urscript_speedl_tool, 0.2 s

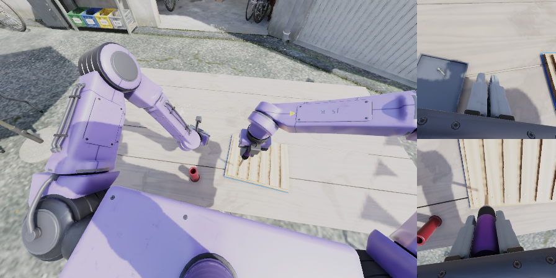R 152 498 232, 0 100 0, 99 0 -16, 30. L -17 651 409, 31 73 61, 89 0 -45, 8. Base. Camera 1467, 0 86 51, 100 0 0

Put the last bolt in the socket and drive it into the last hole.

speedl(in_tool([-0.041, 0.028, 0.015, 0.00, 0.00, 0.00]), a=5) # right
rq_move(199) # right
speedl(in_tool([0.006, -0.066, 0.020, 0.43, -0.64, -0.59]), a=5) # left
rq_move(231) # left
set_base([0.000, 0.000, 0.00])
